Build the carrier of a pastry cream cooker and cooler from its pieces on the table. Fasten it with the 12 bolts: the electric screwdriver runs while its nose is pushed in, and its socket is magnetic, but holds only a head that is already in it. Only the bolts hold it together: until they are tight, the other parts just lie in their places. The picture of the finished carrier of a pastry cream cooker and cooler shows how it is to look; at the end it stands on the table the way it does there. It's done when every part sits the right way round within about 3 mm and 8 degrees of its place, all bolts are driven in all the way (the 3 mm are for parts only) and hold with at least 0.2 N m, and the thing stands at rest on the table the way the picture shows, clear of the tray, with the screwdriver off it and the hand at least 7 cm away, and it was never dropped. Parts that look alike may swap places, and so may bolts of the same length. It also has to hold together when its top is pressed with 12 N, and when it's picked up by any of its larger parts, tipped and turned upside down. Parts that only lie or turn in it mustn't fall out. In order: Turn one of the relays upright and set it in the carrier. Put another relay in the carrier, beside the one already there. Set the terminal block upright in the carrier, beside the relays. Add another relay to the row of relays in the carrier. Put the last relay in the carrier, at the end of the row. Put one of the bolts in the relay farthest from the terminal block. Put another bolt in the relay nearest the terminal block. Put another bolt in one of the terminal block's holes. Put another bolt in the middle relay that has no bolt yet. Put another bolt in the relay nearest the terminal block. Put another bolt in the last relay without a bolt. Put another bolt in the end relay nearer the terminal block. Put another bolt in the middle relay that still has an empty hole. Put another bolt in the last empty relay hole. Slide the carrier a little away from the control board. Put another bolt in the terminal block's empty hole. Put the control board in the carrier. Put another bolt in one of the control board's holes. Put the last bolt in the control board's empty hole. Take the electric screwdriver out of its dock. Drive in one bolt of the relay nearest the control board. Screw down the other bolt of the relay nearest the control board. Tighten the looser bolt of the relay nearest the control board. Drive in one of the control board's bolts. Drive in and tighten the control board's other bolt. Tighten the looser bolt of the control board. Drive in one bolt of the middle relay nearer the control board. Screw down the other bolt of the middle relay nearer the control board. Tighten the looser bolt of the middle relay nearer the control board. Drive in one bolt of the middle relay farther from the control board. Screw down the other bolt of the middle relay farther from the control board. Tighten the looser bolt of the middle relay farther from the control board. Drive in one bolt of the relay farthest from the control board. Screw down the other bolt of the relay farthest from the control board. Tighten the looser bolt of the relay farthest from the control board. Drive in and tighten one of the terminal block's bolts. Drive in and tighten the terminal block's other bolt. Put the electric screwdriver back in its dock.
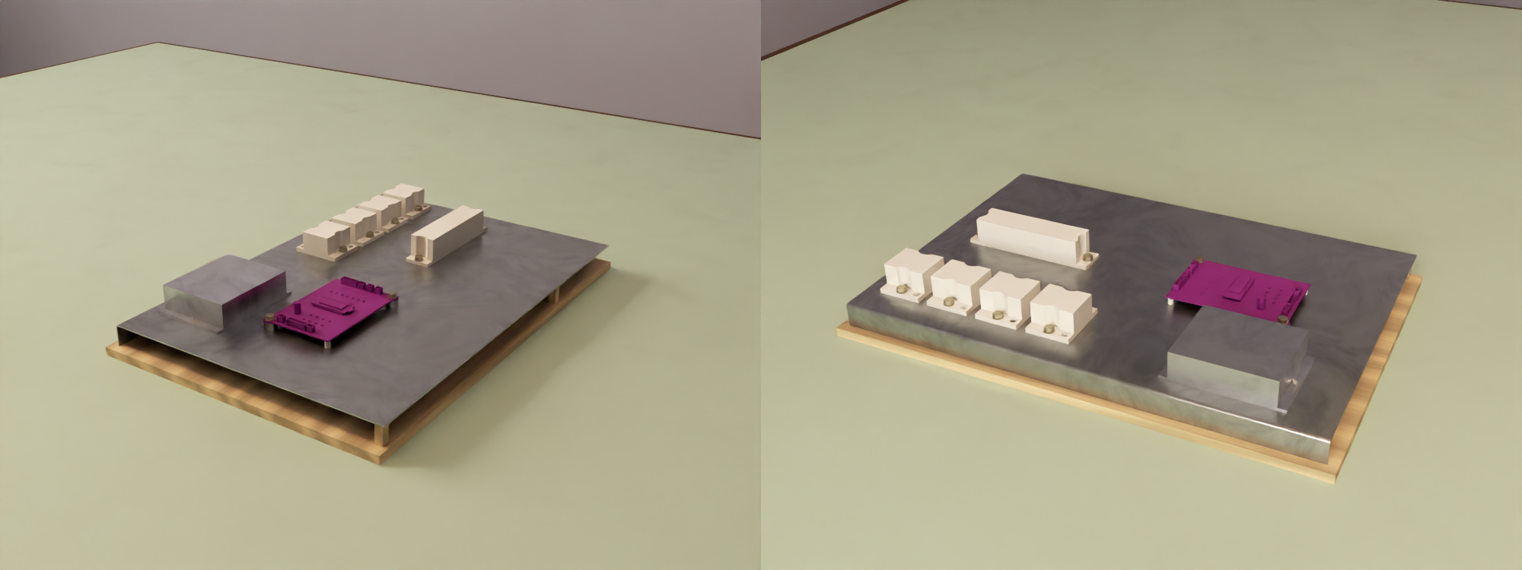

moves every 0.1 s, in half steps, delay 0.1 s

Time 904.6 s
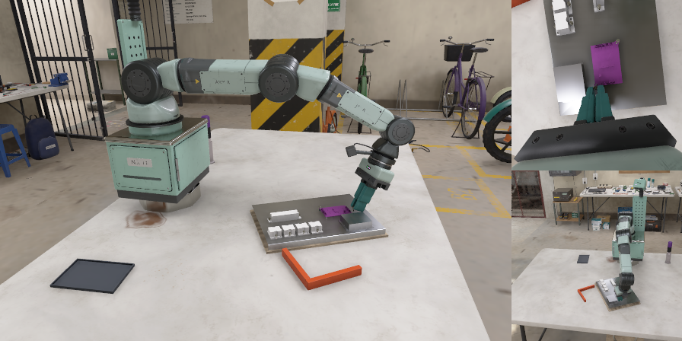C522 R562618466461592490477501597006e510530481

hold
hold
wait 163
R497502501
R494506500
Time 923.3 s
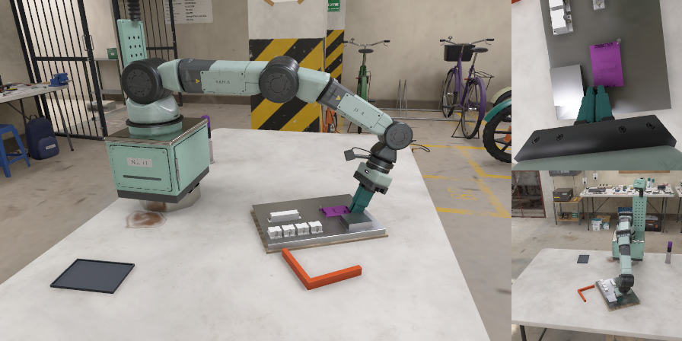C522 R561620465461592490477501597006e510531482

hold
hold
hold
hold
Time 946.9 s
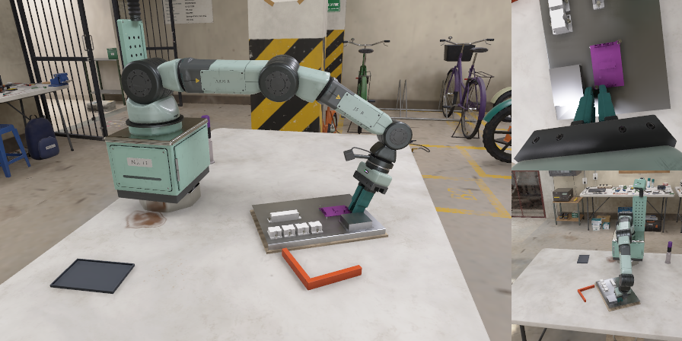C522 R560620466461592490477500597012e510531481

hold
hold
hold
hold
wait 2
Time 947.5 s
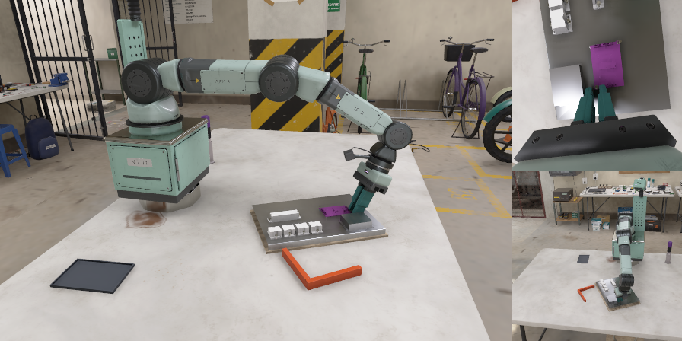C522 R560620466461592490477500597012e510531481

hold
hold
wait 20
R502498501
R504490501
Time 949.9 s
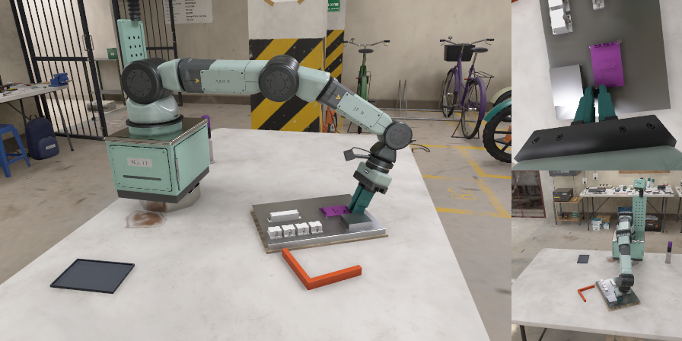C522 R560620466461592490477500597012e510531481

R503476503
R501464509500498500500
R489456523501494498500
R470450542501490496500
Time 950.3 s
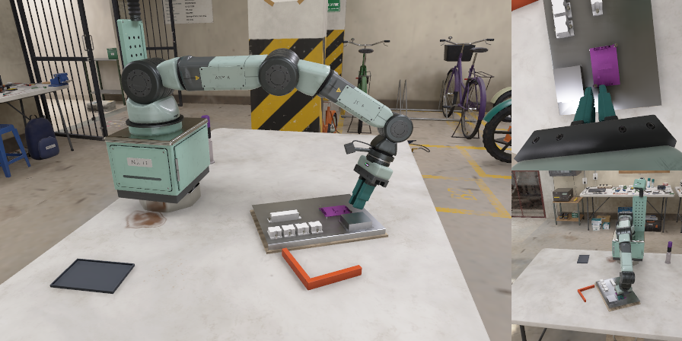C522 R560614468462592490475500597012e510522482

R453448554500488496500
R443446563501486496540e470376531
R439448562502484494540
R438450566502484494540
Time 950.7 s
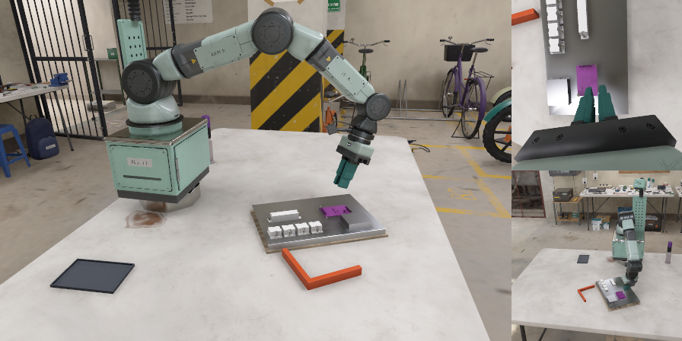C522 R550604479466593487466501594014e506502486

R437454568504484495540
R433456571504484495536
R432456568501484496500
R433456566503482497500
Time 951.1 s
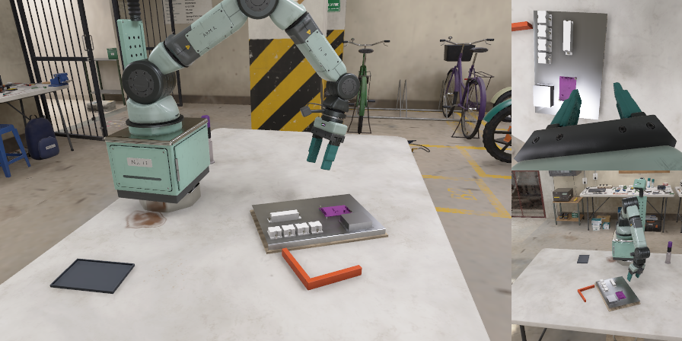C522 R536594493473595485455501589068e497482493

R434458569504482495500
R434462569504484495500
R434466569504484495500
R430466573504482495500
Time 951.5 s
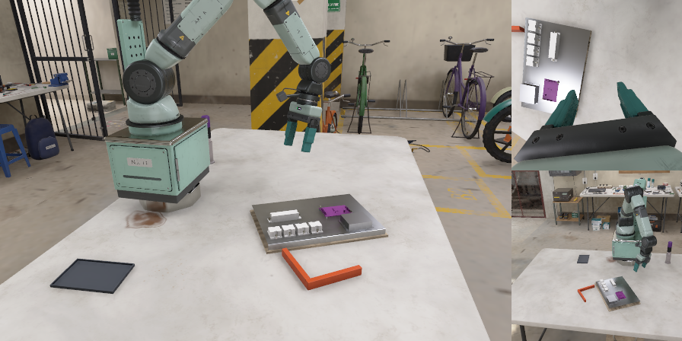C522 R522585508478596484444501583072e486468500

R428466573503482497500
R431464572503484497500
R433468572506484496500
R429472575506482496500
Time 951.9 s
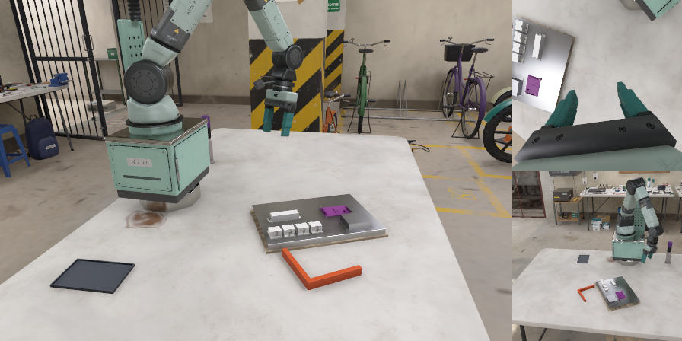C522 R507578524484598485434501575072e474458507

R430474573506482496500
R430474573506482496500
R428476575505482498500
R428478575505482498500
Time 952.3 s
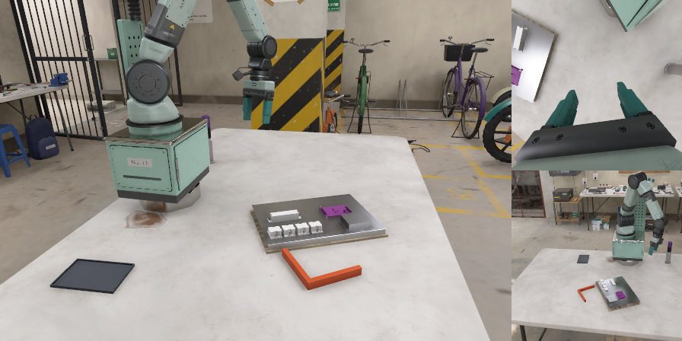C522 R492572540490599487424501565072e462451512

R428480575506482496500
R429482575506482496500
R429484577505482498500
R431486576507482498500
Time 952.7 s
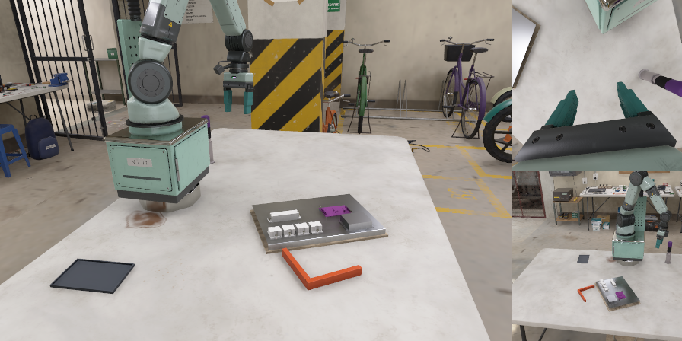C522 R477568556495599489416501554072e452448517

R428488579508482497500
R429492577508482497500
R428496579507482498500
R428502579507482498500
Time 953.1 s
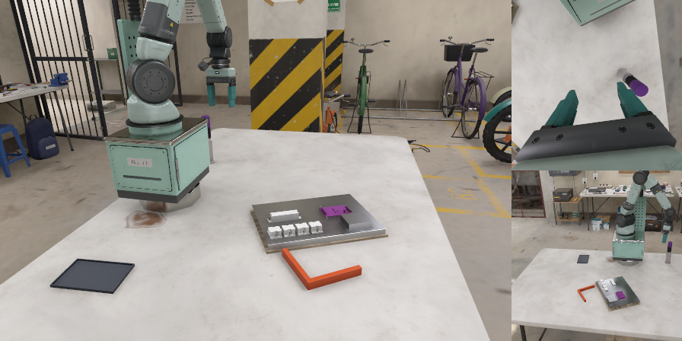C522 R461566573498600494409501542072e447447522

R435514571505484498500
R442526565505484498500
R457542550504488500500
R470558531504492500500
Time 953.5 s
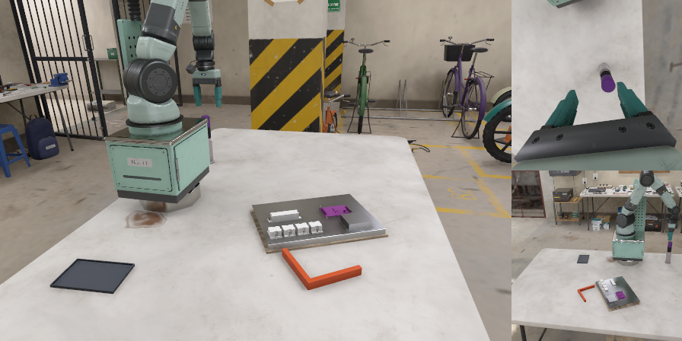C522 R448570587501600497405501531072e448450532

R485572516
R495578507
R499574502
R502558501
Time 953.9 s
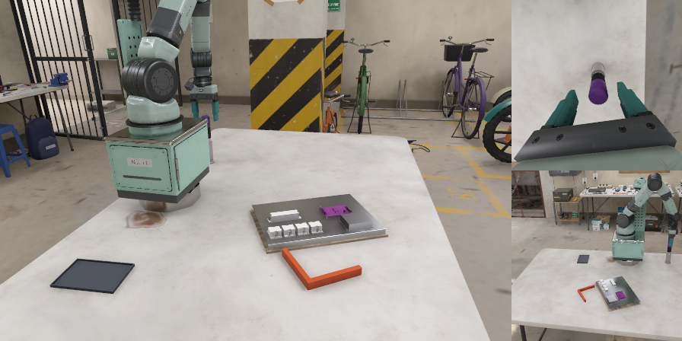C522 R445585591501600498404501529072e451457546

R502540501
R500526500
R500514500
hold
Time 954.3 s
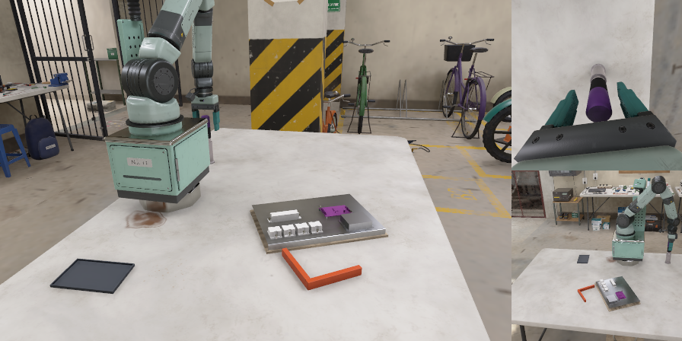C522 R445593591501600499404501529072e452463553

hold
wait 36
R500502500
R500504500
R498508499
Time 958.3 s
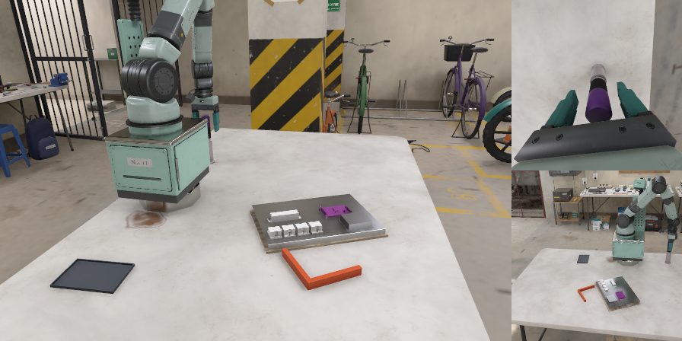C522 R445594591501600499404501529072e451463554

R496512499
R496514499
R497512501
R498508499500500500460
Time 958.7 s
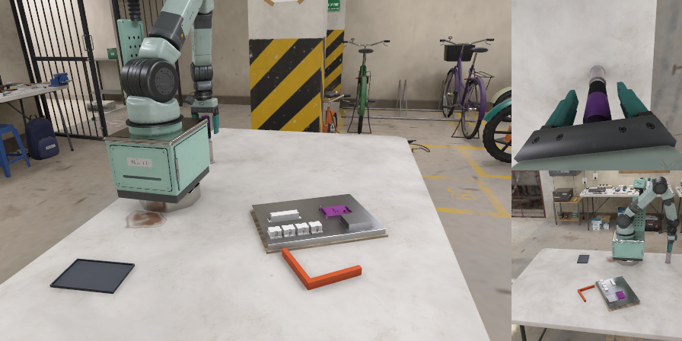C522 R445596591501600499404501529072e451464556

R500504500500500500460
R500502500500500500460
R500500500500500500460
R500500500500500500460
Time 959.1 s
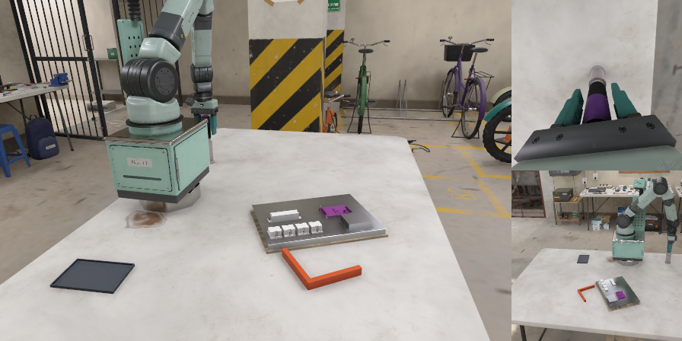C522 R445597591501600499404501529045e451465557

R500500500500500500462
hold
hold
hold
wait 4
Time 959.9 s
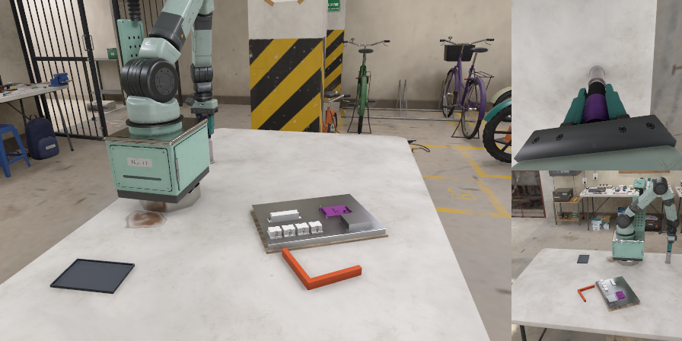C522 R444597591500600499404501529033e451465556

Re488498504
hold
hold
hold
hold
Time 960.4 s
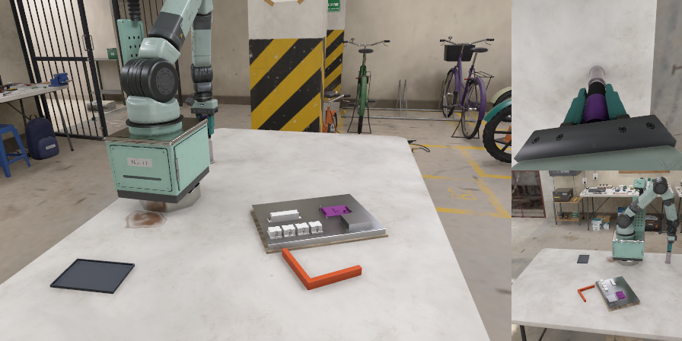C522 R444597591500600499404501529033e450465557

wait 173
R502496501
R502490501
R502476501
R502458501
R502434501
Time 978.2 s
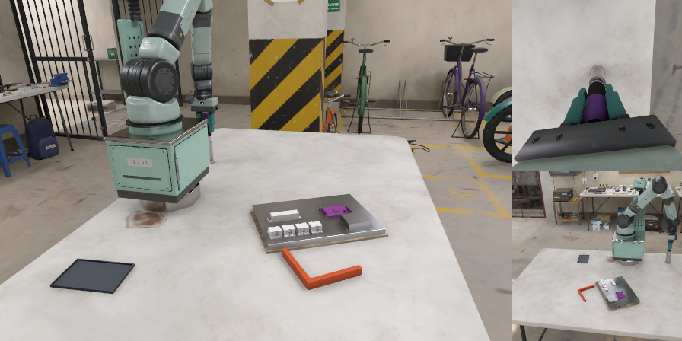C522 R445594591501600499404501529033e450463555

R501412498
R501404496499500502500
R506406491497500503500
R515418478490500505500
